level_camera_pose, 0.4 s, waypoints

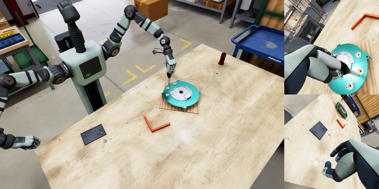R -605 788 422, 0 100 0, 92 0 40, 7, tips 14 25 91, 15 54 92, 6 36 62, -8 34 55. L 138 784 969, -2 100 -6, -43 4 90, 27, tips 13 -19 104, 19 -59 105, 6 -59 105, -8 -36 47. Base. Camera 983, -5 72 69, 100 7 0
R349697356500600500592500540007t500500500i500500500m500500500r500500500 L534696492498600494457504590027t500500500i500500500m500500500r500500500 B500500500

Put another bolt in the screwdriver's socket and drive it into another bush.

Ri500501500m500500499 L534696492498600494457504590012t503471489i499515496m500513495
